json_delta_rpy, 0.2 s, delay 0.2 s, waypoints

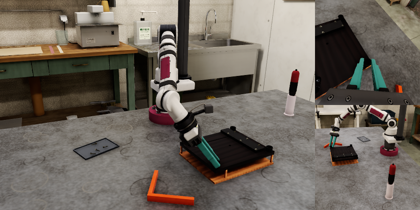R 532 -74 71, 31 53 -79, 86 -50 1, 21. Camera 1182 -538 537, -87 36 -34, 38 92 0

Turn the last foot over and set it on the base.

{"arm": {"position": {"x": -0.2, "y": 0.9, "z": -2.4}, "rotation": {"roll": -0.3, "pitch": 0.3, "yaw": -0.2}, "grip": 0.13}}
